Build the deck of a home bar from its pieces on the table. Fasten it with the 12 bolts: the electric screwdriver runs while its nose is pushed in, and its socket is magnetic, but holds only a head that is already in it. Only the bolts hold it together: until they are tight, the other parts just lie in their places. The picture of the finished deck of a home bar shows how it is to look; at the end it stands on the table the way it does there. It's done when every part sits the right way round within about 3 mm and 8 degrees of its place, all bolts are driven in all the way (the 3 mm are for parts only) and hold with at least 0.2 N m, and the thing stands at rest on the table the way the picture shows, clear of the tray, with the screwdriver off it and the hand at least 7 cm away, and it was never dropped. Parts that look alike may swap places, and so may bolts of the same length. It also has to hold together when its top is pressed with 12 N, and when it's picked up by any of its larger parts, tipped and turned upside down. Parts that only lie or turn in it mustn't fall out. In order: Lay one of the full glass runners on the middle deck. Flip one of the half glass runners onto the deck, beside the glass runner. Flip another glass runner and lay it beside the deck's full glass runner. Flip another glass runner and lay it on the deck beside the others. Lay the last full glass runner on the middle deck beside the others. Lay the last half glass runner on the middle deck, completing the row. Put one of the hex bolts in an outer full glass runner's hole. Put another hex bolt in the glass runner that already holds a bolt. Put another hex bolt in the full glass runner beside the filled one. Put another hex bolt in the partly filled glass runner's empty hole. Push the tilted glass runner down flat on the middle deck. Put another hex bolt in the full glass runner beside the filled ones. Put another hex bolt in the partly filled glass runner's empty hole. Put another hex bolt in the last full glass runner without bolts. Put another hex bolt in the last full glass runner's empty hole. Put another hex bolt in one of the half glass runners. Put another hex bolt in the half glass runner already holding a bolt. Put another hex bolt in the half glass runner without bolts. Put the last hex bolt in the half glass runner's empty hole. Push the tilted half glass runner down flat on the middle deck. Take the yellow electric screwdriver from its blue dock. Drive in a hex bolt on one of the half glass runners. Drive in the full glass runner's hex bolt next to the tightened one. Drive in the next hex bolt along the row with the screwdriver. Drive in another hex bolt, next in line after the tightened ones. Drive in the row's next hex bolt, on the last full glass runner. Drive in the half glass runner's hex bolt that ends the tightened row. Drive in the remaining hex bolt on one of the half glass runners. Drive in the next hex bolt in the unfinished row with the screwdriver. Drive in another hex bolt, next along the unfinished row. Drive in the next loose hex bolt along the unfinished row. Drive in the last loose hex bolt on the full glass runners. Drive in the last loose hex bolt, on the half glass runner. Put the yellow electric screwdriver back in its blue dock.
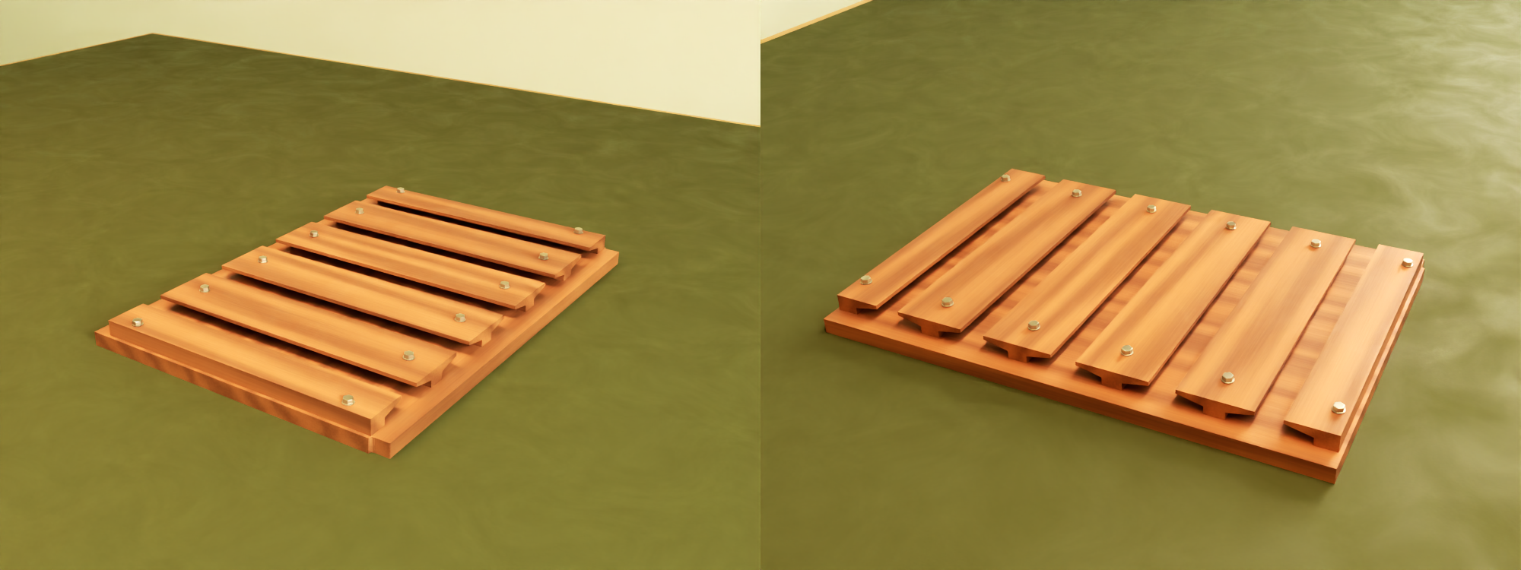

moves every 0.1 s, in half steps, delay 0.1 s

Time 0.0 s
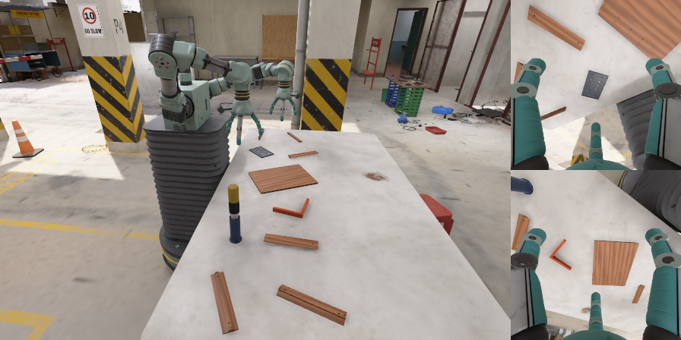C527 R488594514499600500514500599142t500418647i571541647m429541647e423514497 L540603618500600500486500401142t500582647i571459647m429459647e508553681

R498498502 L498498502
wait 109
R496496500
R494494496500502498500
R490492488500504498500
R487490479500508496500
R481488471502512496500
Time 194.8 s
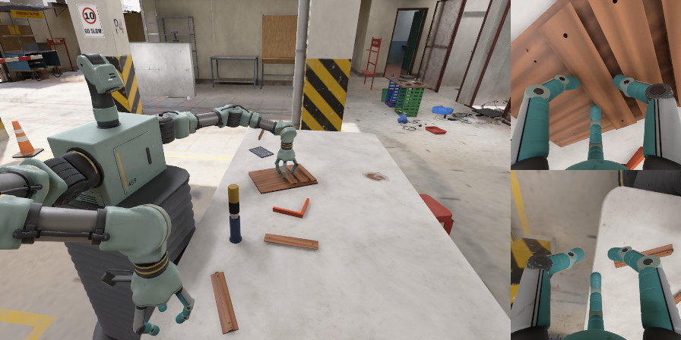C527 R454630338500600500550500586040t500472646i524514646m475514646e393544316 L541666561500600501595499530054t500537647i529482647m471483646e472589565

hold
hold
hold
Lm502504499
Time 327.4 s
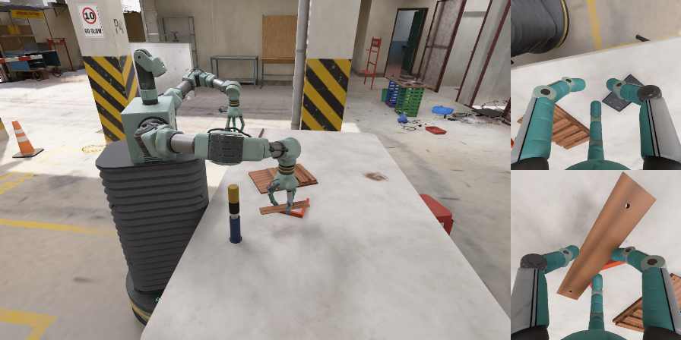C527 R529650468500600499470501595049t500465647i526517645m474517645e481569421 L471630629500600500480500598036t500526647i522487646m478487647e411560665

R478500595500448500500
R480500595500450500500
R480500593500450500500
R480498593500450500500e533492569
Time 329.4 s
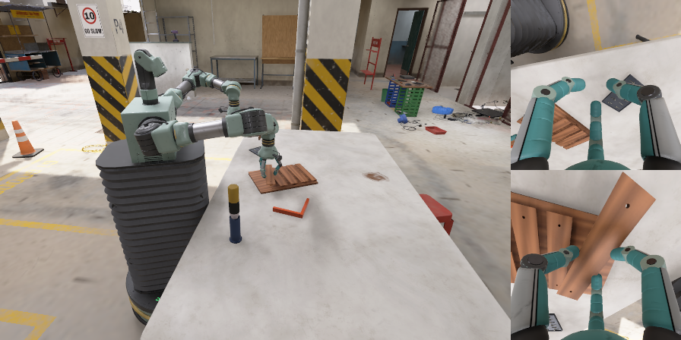C527 R516653540500600500400500493048t500465647i527516646m474517645e498569476 L471630630500600500480501598036t500526647i522487646m478487647e411560665

R486516550500472500500
R488516542502476500500
R491514534502480500500
R493514526502484500500
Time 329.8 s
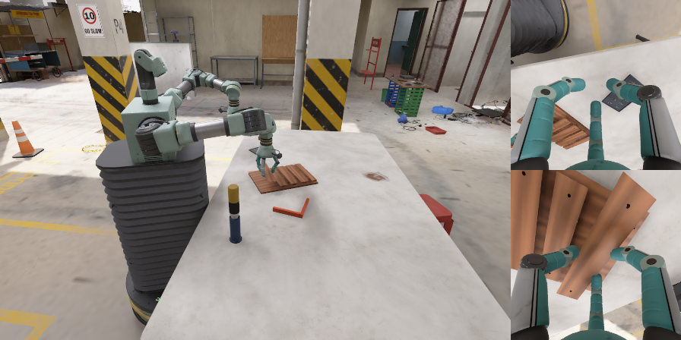C527 R514656548500600499403500477048t500465647i526516646m474516646e498571484 L471630630500600500480501598036t500526647i522487646m478487647e411560665

R493514518500488500500
R496514512
R498512504
R498510500
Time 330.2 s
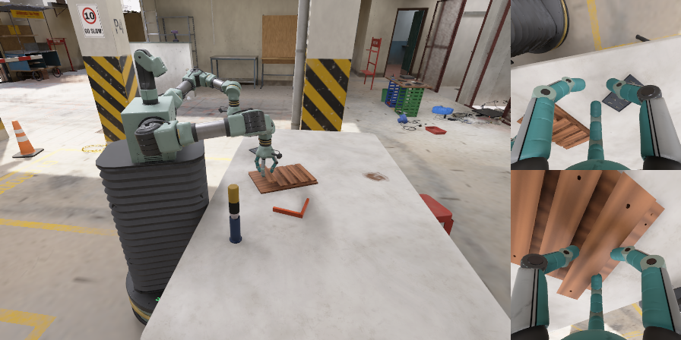C527 R513658552500600500405500470048t500465647i526516646m474516646e498573488 L471630630500600500480501598036t500526647i522487646m478487647e411560665

hold
R498502498
hold
hold
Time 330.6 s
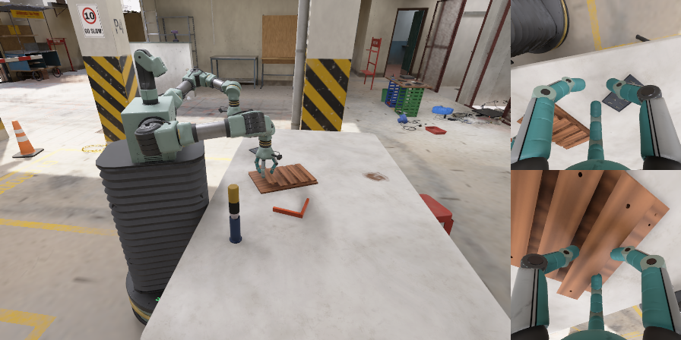C527 R514660552500600500405500469048t500465647i526516646m474516646e498575489 L471630630500600500480501598036t500526647i522487646m478487647e411560665

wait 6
R498502498
R498506498
R498514496500498500500
R500520496
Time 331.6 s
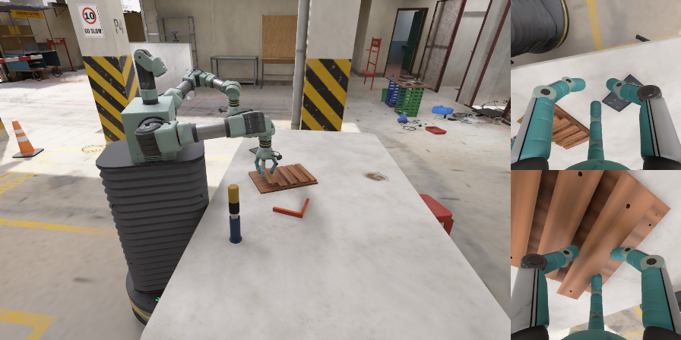C527 R513660552500600500405500469048t500465647i526516646m474516646e498575489 L471630630500600500480501598036t500526647i522487646m478487647e411560665

R500522496502498502500
R500520496
R498514496
R498508498
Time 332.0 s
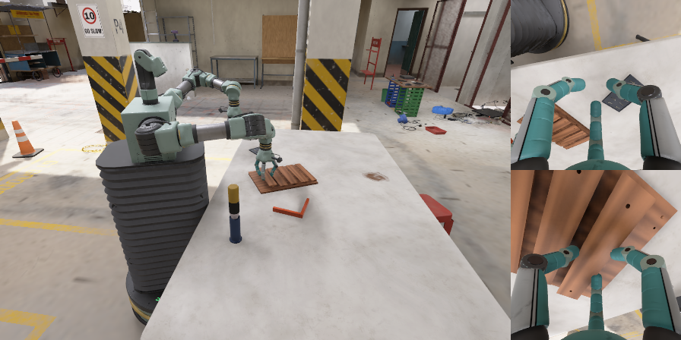C527 R514664552499600500405499468048t500465647i526516646m474516646e498577489 L471630630500600499480501598036t500526647i522487646m478487647e411560665

hold
hold
hold
hold
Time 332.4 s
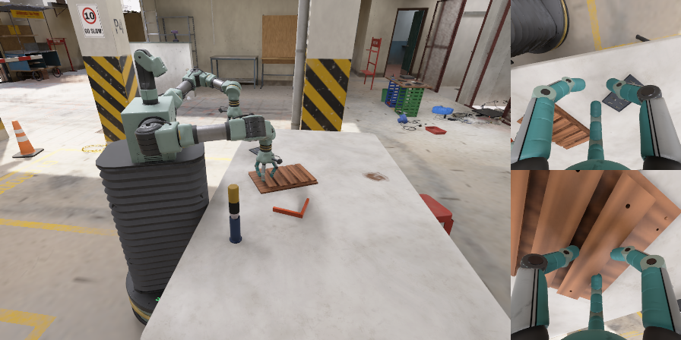C527 R514665552499600500405499469048t500465647i526516646m474516646e498578489 L471630630500600499480501598036t500526647i522487646m478487647e411560665

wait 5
R498500498
R498502498500500498500
R498504498
R498504498
R498504498
hold
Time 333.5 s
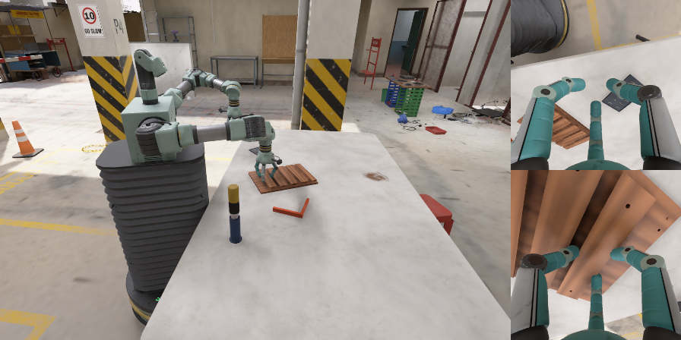C527 R514666552499600500405500469048t500465647i526516646m474516646e498579489 L471630630500600500480501598036t500526647i522487646m478487647e411560665

hold
hold
R498498498
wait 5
Rt500505499i500497500m500497500
R496498496t500502500i500499500m500499500
R494498496t500499500i501500500m499500500
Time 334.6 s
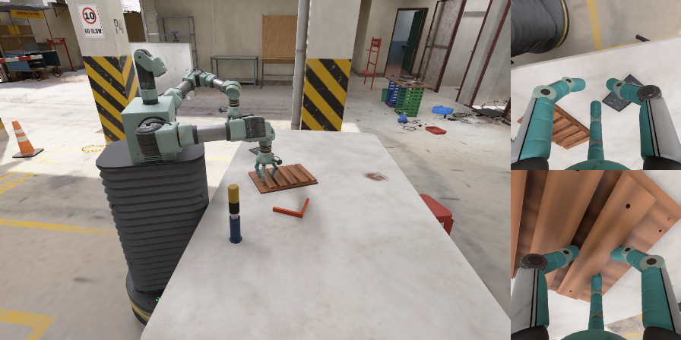C527 R514667552500600500405500469048t500465647i526516646m474516646e498579489 L471630630500600500480501598036t500526647i522487646m478487647e411560665

R492498496t500496500i504503500m495503500
R494498494t500494500i506503500m494504500
R496496490t500494500i506503500m494503500
R501494484t500495500m496502500
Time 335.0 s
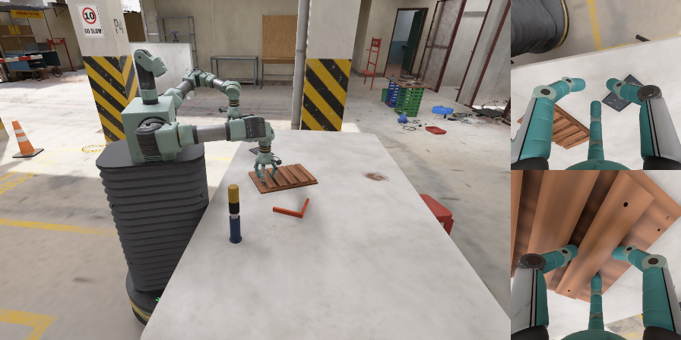C527 R513667552500600500405500468056t500462647i530518646m470518646e498579489 L471630630500600499480501598036t500526647i522487646m478487647e411560665

R503494476t500498500i503501500m497501500
R507494468t500501500
R510494460
R512492456t500502500
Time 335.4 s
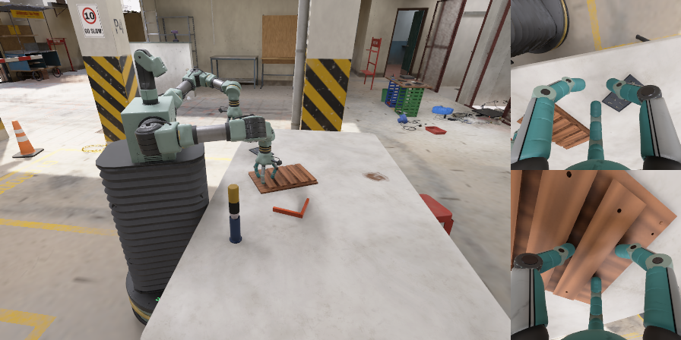C527 R513666549500600500405500468064t500458647i534520646m466520646e498579486 L471630630500600499480501598036t500526647i522487646m478487647e411560665

R512490458
R509486462t500502500
R505480478t500501500
R500474492
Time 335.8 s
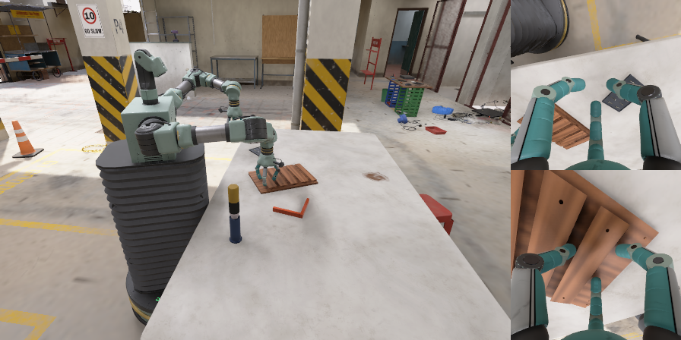C527 R515665543500600500405500468063t500460647i534520646m466520646e499577481 L471630630500600500480501598036t500526647i522487646m478487647e411560665

R494460508e498472512
R491446518
R489434522
R491434522
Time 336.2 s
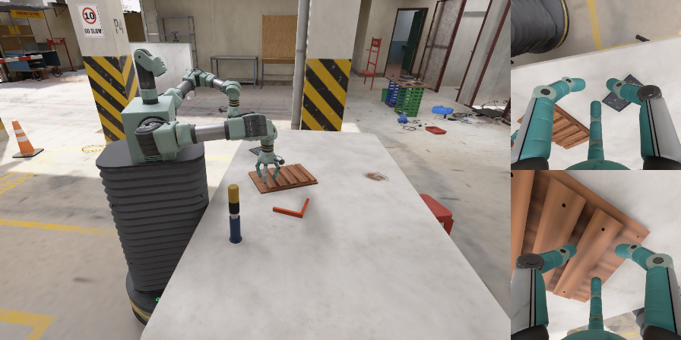C527 R515660543500600500405500468063t500460647i534520646m466520646e499573480 L471630630500600499480501598036t500526647i522487646m478487647e411559665

R491444518
R493456514
hold
R496484504
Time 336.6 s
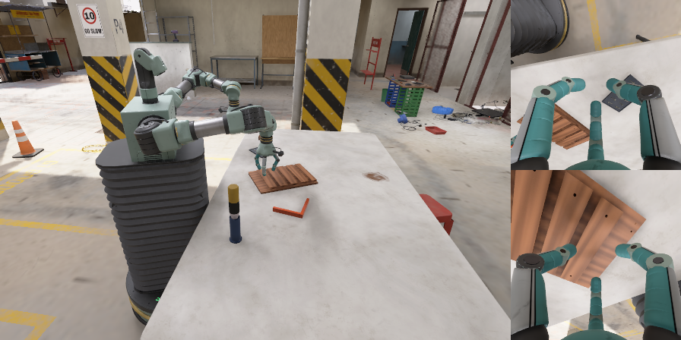C527 R514652547500600500405500469063t500460647i534520646m466520646e498568482 L471630630500600499480501598036t500526647i522487646m478487647e411559665

hold
hold
hold
hold
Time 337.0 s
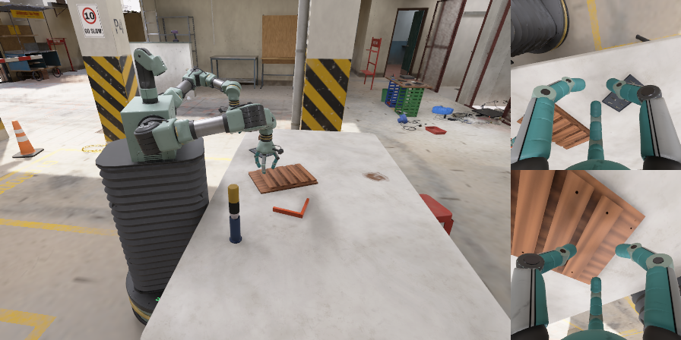C527 R514650547500600500405500469063t500460647i534520646m466520646e498567483 L471630630500600499480501598036t500526647i522487646m478487647e411559665

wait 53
B501503499
B502508498
B503514497
B503519496
R498498502 B505524495
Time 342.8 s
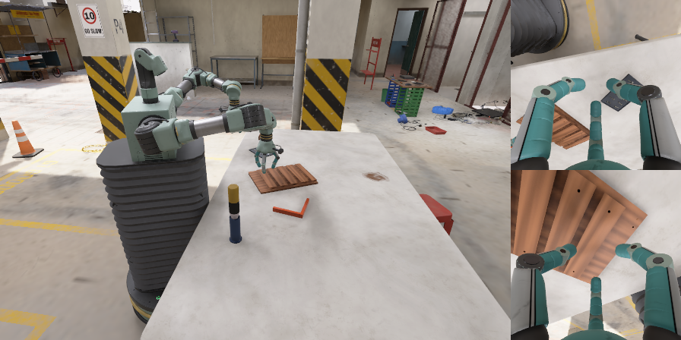C527 R514650549500600501405500469063t500460647i534520646m466520646e497567485 L472630631500600500481500598036t500526647i522487646m478487647e412559668

B506528493
B507533492
B507538491
B509542491
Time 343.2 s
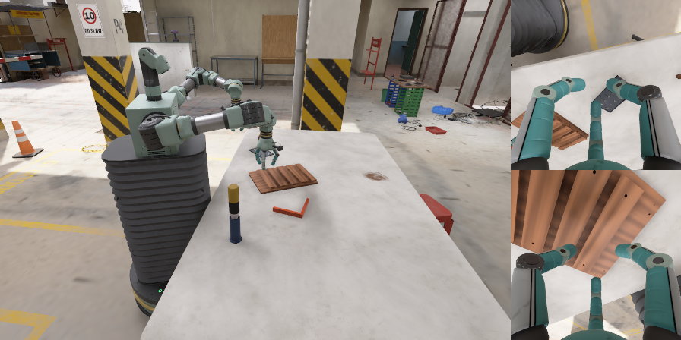C527 R515650558500600500404500471063t500460647i534520646m466520646e497567495 L473630642500600500482500598036t500526647i522487646m478487647e414559678

B510546490
B511550488
B511554487
B512557487
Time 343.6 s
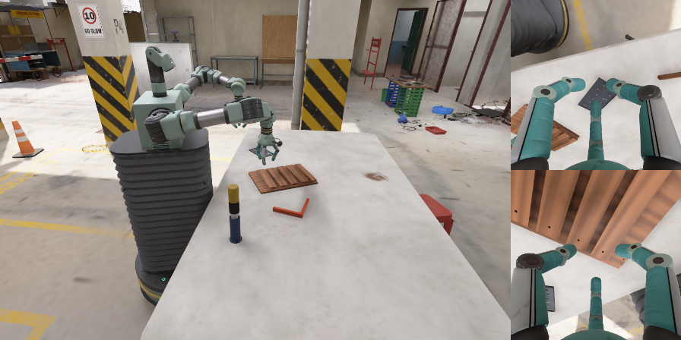C527 R516650573500600500404500473063t500460647i534520646m466520646e496567510 L477630658500600500485500599036t500526647i522487646m478487647e419559696

B513560487
B513563485
B514565485
B515567484
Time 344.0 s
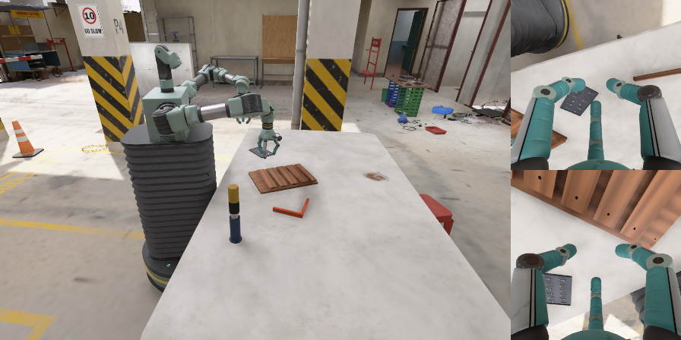C527 R518650593500600500403500477063t500460647i534520646m466520646e495567530 L482630679500600500489500599036t500526647i522487646m478487647e426559720

B515569484
B515571483
B515572484
B516573483
